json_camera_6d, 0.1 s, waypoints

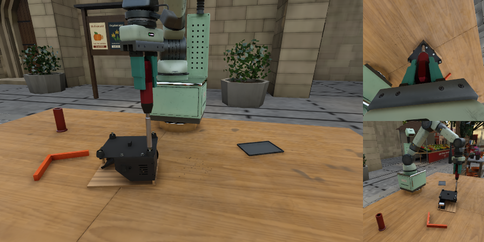R -87 -92 472, 0 95 32, -54 27 -80, 30. Camera 353, 0 -95 -32
{"arm": {"position": [-0.087, -0.092, 0.472], "rotation": [0.839, 0.170, -0.516, -0.544, 0.269, -0.795], "gripper": 0.030}}

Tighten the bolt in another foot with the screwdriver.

{"arm": {"position": [-0.086, -0.089, 0.473], "rotation": [0.840, 0.170, -0.516, -0.543, 0.269, -0.795], "gripper": 0.000}}
